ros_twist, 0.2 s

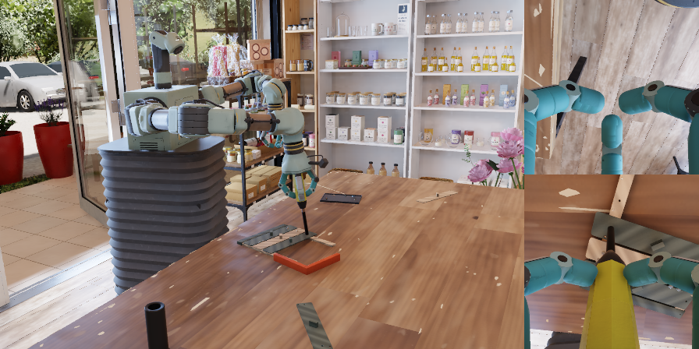R 585 -259 132, 10 9 -99, -70 -71 -13, 25, tips 0 -21 132, 17 9 132, -18 11 132. L 369 296 173, 0 -1 -100, -88 -47 0, 15, tips 0 15 132, 13 -8 133, -14 -8 133. Base. Camera 879 -1699 592, -27 93 -25, 96 27 -3

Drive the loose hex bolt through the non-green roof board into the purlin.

right_twist: {linear: {x: -0.070, y: -0.037, z: -0.017}, angular: {x: 0.29, y: -0.63, z: -0.02}}
right_gripper: {position: 0.010}
right_thumb: {thumb_x: 0.000, thumb_y: 0.000, thumb_z: 0.000}
right_index: {index_x: 0.000, index_y: 0.000, index_z: 0.000}
right_middle: {middle_x: 0.000, middle_y: 0.000, middle_z: 0.000}
left_twist: {linear: {x: 0.000, y: -0.002, z: 0.000}, angular: {x: 0.00, y: 0.00, z: 0.00}}
left_gripper: {position: 0.015}
left_thumb: {thumb_x: 0.000, thumb_y: 0.000, thumb_z: 0.000}
left_index: {index_x: 0.000, index_y: 0.000, index_z: 0.000}
left_middle: {middle_x: 0.000, middle_y: 0.000, middle_z: 0.000}
cmd_vel: {linear: {x: 0.000, y: 0.000}, angular: {z: 0.00}}
